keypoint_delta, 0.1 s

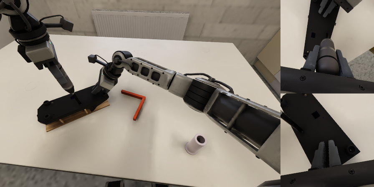R -205 411 364, -68 73 -7, -11 -1 99, 9. L -258 265 297, 1 100 1, 52 0 -86, 35. Base. Head -6 50. Camera 488, 0 77 64, 100 0 0

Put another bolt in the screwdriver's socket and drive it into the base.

R499506500502502496501502505 L499506500497500508507500492 B500500500
